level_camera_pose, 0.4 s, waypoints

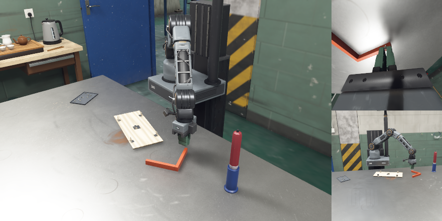R 64 661 982, 0 100 0, 59 0 81, 5. Base. Camera 1477, -1 47 88, 100 2 0
R516665496500600500559500581005 B500500500

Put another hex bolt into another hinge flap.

R502665513500600500591500541005
